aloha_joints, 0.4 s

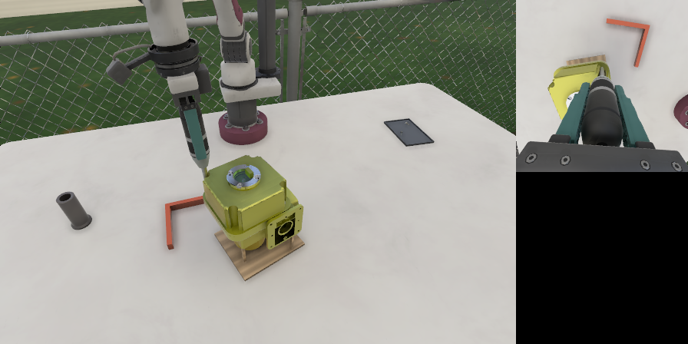R joints 20 30 72 -26 93 -143, 430 -146 265, 1 4 -100, -100 -9 -1, 36. Camera 866 -125 561, -74 15 -65, 22 97 -4
[0.342, 0.516, 1.264, -0.460, 1.628, -2.502, 0.45]

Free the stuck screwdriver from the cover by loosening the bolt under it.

[0.344, 0.513, 1.269, -0.452, 1.622, -2.513, 0.63]
